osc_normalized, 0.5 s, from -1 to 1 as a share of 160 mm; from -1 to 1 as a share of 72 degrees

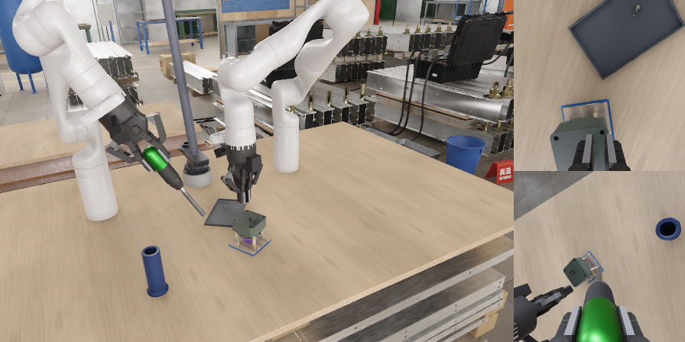R 410 -203 290, 13 47 -87, -23 -84 -49, 32. L 385 11 129, 1 0 -100, -32 95 0, 9. Camera 1184 -330 605, -82 39 -43, 45 89 -3

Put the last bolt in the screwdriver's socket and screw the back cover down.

[0.000, 0.000, 0.000, 0.000, 0.000, 0.000, 0.99, -0.560, 0.004, -0.178, 0.000, 0.003, -0.248, 0.77]
